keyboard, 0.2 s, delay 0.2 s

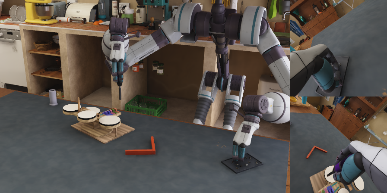R -120 507 1539, 0 100 2, -11 2 -99, 26, tips 22 34 153, 33 80 154, 9 80 154. L 398 778 1242, -4 100 -1, 43 3 90, 0, tips 24 -44 133, 27 -72 135, 8 -54 93. Base. Camera 1547, 0 37 93, 100 0 0

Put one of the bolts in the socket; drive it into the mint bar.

R> x15 L> f1
